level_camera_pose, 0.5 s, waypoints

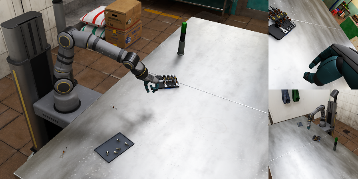R 93 873 1126, -3 100 7, 100 3 -1, 5, tips 13 27 104, 13 52 105, 5 37 62. Base. Camera 949, 1 61 79, 100 -1 0
R523718531497600507600503499005t500500500i500500500m500500500 B500500500

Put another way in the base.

R486718491498599513599504488005m500500499
